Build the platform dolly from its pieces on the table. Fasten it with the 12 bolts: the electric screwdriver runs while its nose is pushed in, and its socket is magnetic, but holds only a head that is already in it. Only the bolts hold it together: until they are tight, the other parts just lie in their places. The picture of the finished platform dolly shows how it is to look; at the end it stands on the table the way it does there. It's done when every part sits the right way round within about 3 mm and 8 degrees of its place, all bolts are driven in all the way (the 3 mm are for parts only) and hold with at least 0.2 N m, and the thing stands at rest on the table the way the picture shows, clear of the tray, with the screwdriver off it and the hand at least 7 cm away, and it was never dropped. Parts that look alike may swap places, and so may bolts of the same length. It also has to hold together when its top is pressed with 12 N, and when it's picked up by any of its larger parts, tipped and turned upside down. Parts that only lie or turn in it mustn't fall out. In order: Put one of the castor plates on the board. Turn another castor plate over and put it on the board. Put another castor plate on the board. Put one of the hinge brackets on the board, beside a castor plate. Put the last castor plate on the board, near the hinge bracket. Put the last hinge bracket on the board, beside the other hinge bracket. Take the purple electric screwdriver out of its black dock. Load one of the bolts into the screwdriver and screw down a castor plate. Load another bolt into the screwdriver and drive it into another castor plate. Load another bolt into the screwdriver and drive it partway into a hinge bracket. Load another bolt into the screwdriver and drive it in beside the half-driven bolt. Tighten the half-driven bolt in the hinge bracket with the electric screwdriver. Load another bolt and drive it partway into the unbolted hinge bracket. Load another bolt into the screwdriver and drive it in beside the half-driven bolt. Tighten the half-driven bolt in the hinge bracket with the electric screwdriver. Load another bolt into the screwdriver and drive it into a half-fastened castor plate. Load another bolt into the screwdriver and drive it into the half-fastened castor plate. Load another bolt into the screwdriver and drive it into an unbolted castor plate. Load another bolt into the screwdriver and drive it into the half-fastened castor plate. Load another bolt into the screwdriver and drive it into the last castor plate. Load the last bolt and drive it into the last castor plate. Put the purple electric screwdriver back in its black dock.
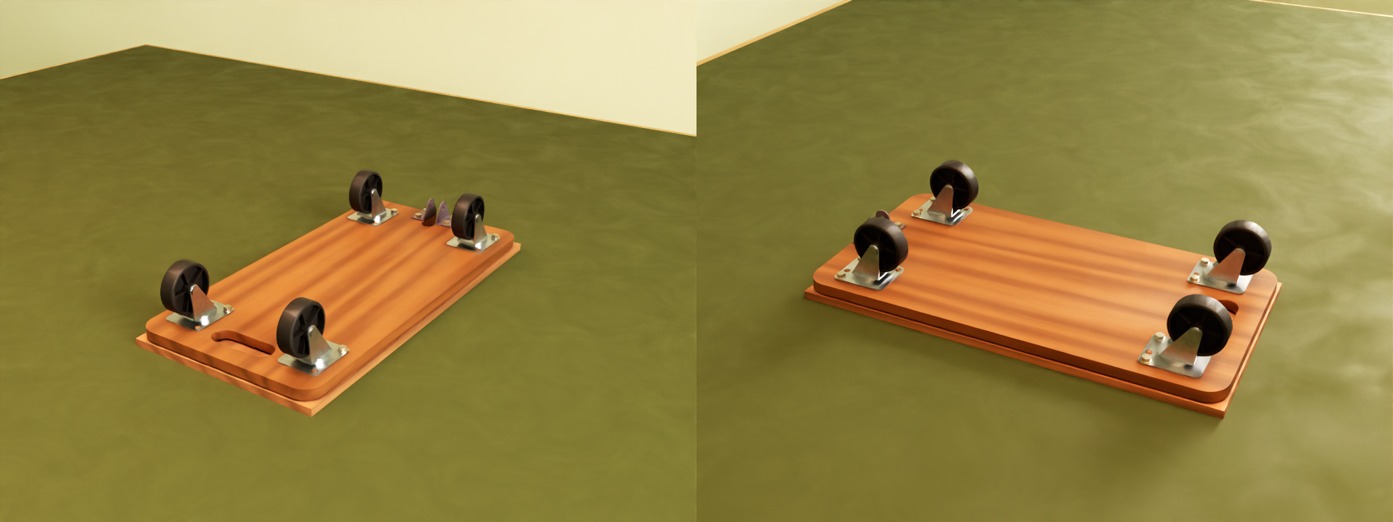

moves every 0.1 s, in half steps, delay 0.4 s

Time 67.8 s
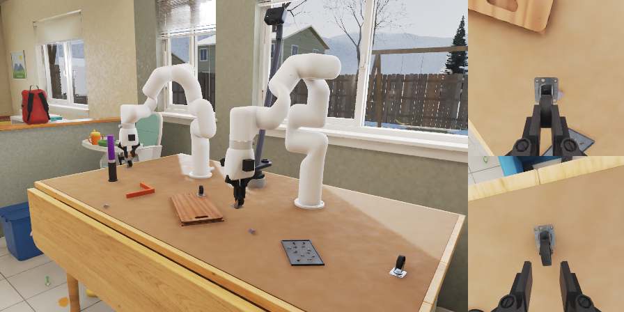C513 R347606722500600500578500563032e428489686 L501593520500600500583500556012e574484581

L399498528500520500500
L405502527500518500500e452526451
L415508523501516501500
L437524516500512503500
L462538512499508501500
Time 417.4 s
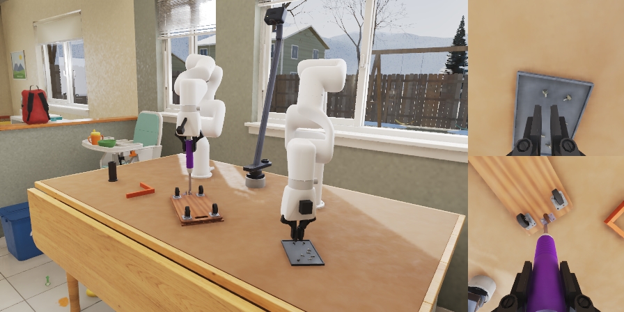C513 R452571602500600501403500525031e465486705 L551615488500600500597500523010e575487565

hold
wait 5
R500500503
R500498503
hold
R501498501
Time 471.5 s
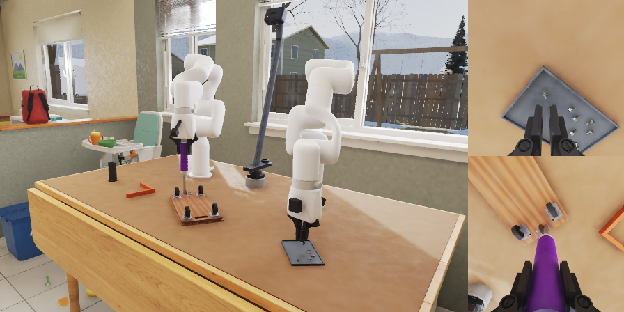C513 R446572596500600499403500524031e465485699 L555616489500600500569500427008e581487564

hold
hold
hold
hold
hold
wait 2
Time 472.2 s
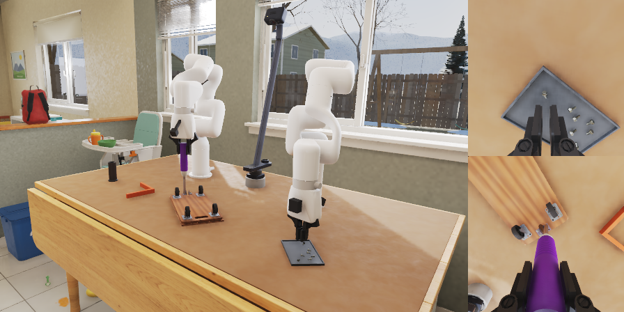C513 R446572596500600500403501524031e465485699 L555616489500600500569500427008e581487564

hold
hold
hold
R500502500
R500506500
R500510500
R500512503
R500512503
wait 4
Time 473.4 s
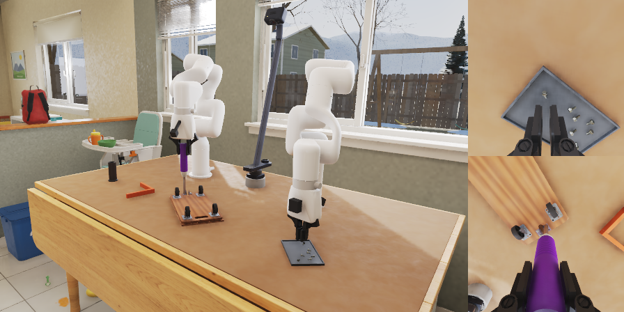C513 R446573596500600500403500524031e465485699 L555616489500600500569500427008e581487564

hold
hold
hold
hold
hold
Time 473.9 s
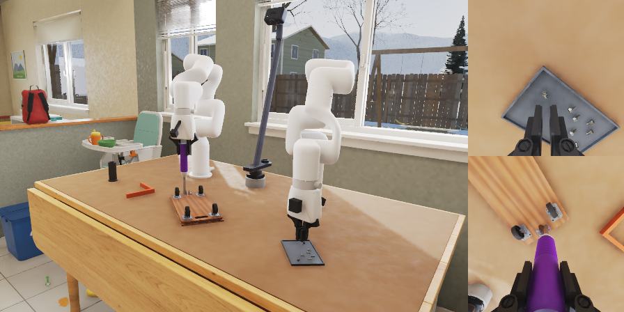C513 R446573596500600500403500524031e465485698 L555616489500600500569500427008e581487564

R500506503
R500500500
R499498499
hold
hold
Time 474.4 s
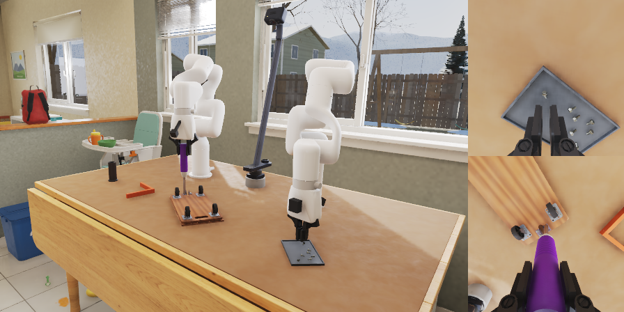C513 R446573596500600500403500524031e465485699 L555616489500600500569500427008e581487564

hold
hold
hold
hold
hold
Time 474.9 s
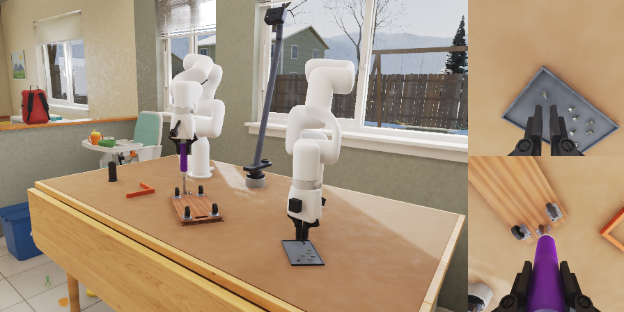C513 R446573596501600500403501524031e465485698 L555616489500600500569500427008e581487564

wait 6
L500502500
L500512500
L499522501e513506480
L499520501
L499512501
L500508500
L500506500
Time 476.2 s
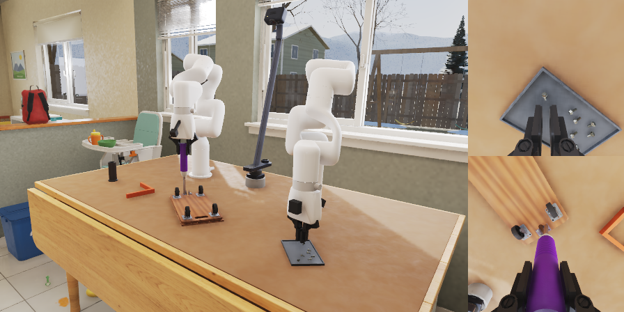C513 R446573596501600500403501524031e465485698 L555618490500600500569500427008e583488561

L501504499
L500504500
L500506500
hold
L500502500
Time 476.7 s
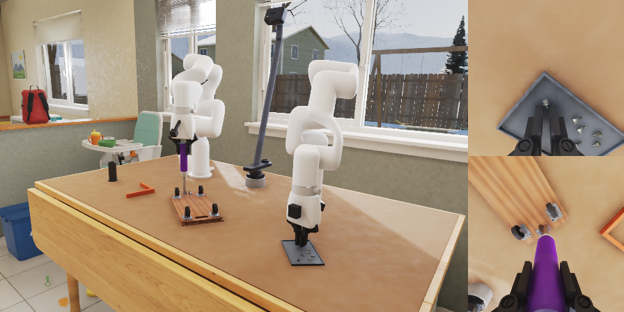C513 R446573596501600500403501524031e465485698 L555621490500600500569500427008e584489559

hold
hold
hold
hold
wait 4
L500502500500500500495
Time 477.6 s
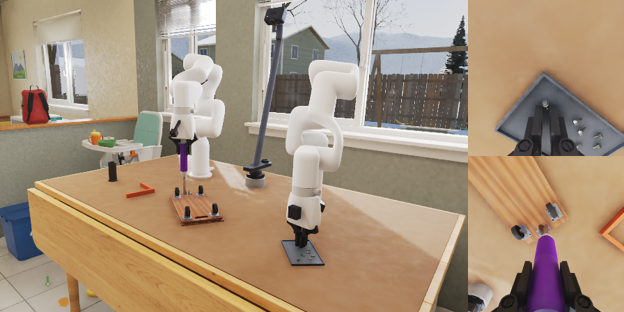C513 R446573596501600500403501524031e465485698 L555621490500600500569500427008e584489559

hold
L500502500500500500492
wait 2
L500494500
hold
L499502499
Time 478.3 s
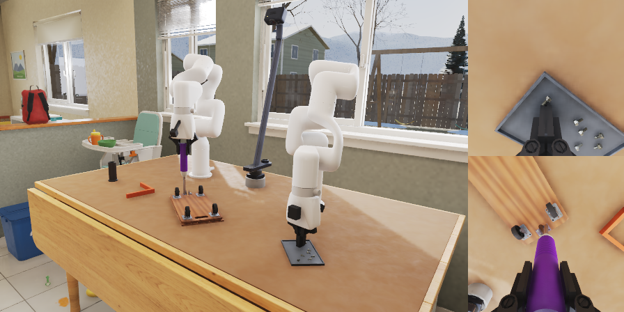C513 R446573596501600500403501524031e465485698 L555622490500600500569500427000e584489558

hold
R500498500500500500500 L500498500
hold
hold
hold
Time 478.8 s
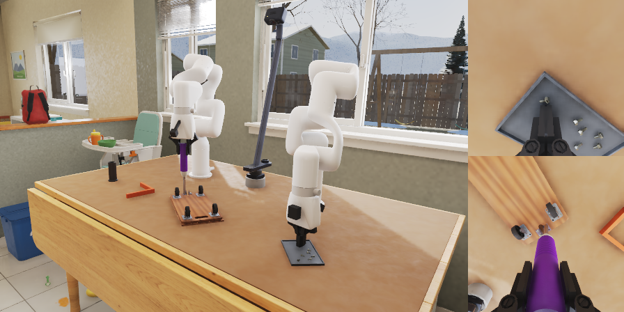C513 R446573596501600500403501524031e465485698 L555621490500600500569500427000e584489559

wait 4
L500498500500500500514
L500498500500500500509
hold
hold
hold
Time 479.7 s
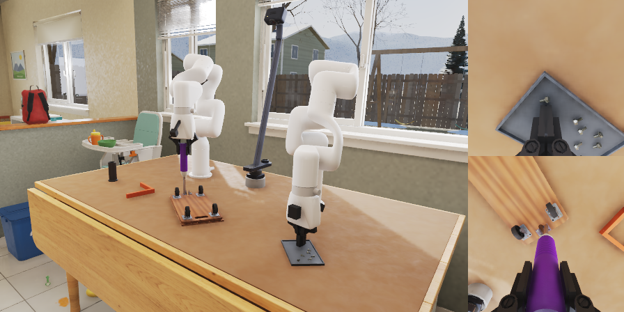C513 R446573596501600500403501524031e465485698 L555621490500600500569500427000e583489559

hold
hold
hold
hold
hold
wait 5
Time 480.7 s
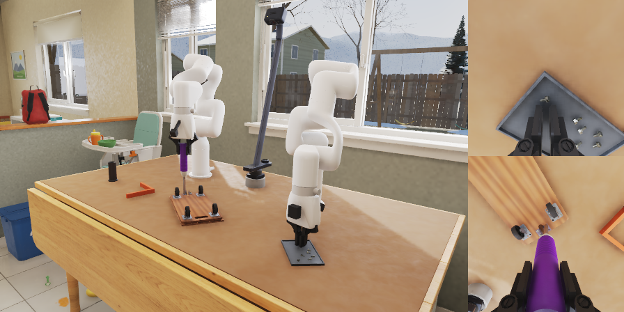C513 R446573596501600500403501524031e465485698 L555621490500600500569500427008e583489559

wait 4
L503500503
L503502506
L504504504
L503504500
hold
L500502500
hold
hold
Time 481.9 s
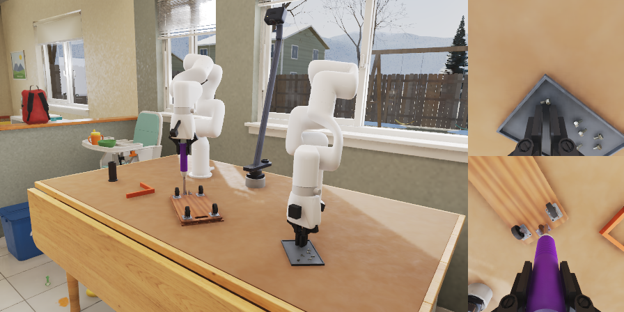C513 R446573596501600500403501524031e465485698 L556621490500600500569500427008e584489559

hold
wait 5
L500498503
L502496504
hold
L501500499
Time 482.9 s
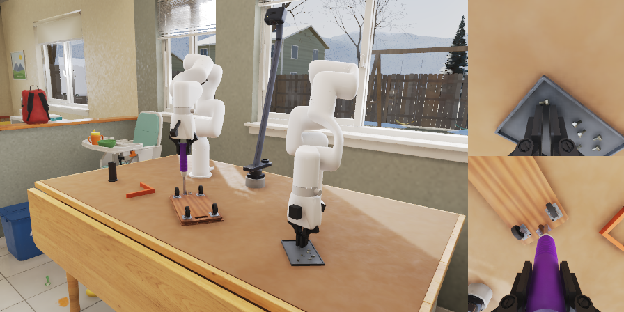C513 R446573596501600500403501524031e465485698 L555621490500600500569500427008e584489559

hold
L501502499
hold
L500502500
hold
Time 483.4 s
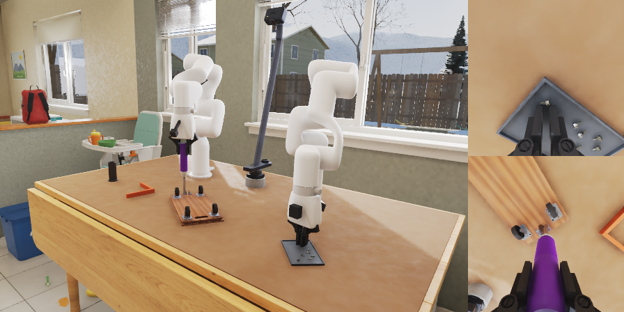C513 R446573596501600500403501524031e465485698 L556621491500600500569500427008e583488560

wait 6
L500500500
L500498500500502500500
L499496501500508500500
L499496501500518500500
L500498503500528500500
L500500506500542500500
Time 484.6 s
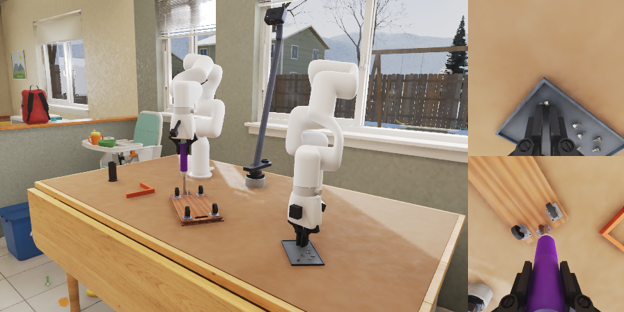C513 R446573596501600500403501524031e465485698 L556621491500600500569500427008e583488560

L497500506500554500500
L496500507500558500500
L497500506500558500500
L497500506500550500500
L497500506500538500500
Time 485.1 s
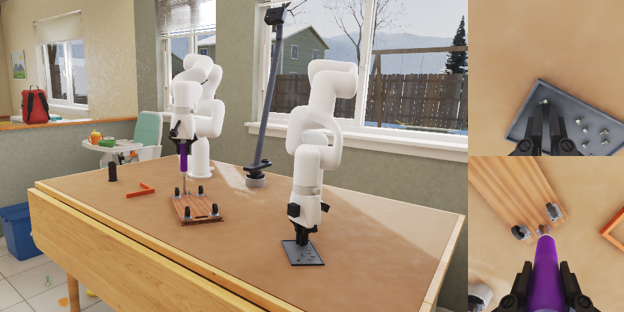C513 R446573596501600500403501524031e465485698 L556621492500600500547500411008e583488561

L499500504500524500500
L499502501501512501500
L497504500
L499504499500502500500
L500504500
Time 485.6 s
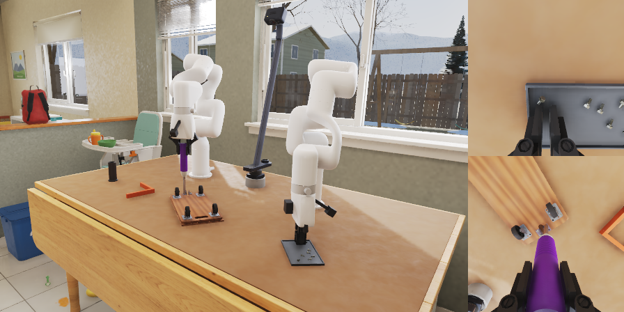C513 R446573596501600500403501524031e465485698 L555621493500600500503500400008e583488562

hold
hold
hold
hold
hold
